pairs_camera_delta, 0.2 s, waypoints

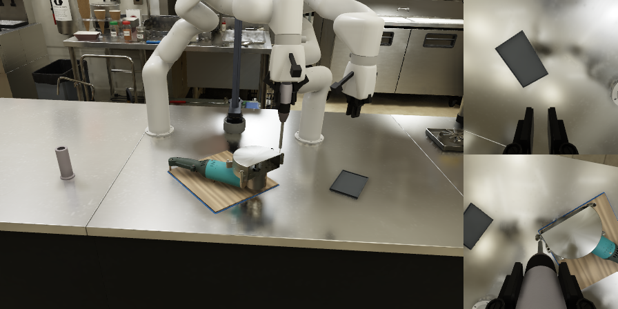R 162 -174 1064, 0 95 30, -99 4 -12, 38. L 399 -149 1154, -2 88 48, -46 -44 78, 15. Camera 674, 3 -88 -48

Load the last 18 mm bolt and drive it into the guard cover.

R: position x=-1 y=-1 z=-1 grip=-38 | L: position x=+0 y=+0 z=+0
